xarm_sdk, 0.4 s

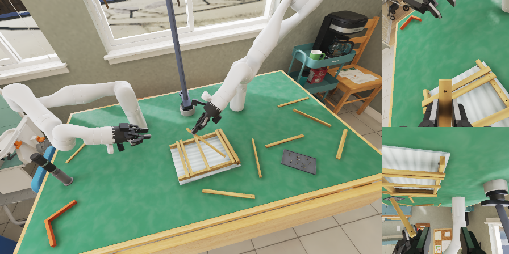R 312 -252 195, -23 86 -46, -97 -25 1, 38. L 366 -14 205, 13 -71 -69, -87 25 -43, 15. Camera 908 -95 795, -69 8 -72, 21 97 -10
right.set_servo_cartesian([312.4, -252.4, 195.4, 178.4, 62.5, -77.0])
right.set_gripper_position(376)
left.set_servo_cartesian([366.2, -14.1, 205.4, -148.3, -35.4, -126.0])
left.set_gripper_position(148)

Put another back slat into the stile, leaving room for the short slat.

right.set_servo_cartesian([284.6, -299.1, 183.0, 185.2, 55.1, -68.3])
right.set_gripper_position(416)
left.set_servo_cartesian([353.0, -27.3, 179.0, -152.6, -21.4, -135.9])
left.set_gripper_position(0)
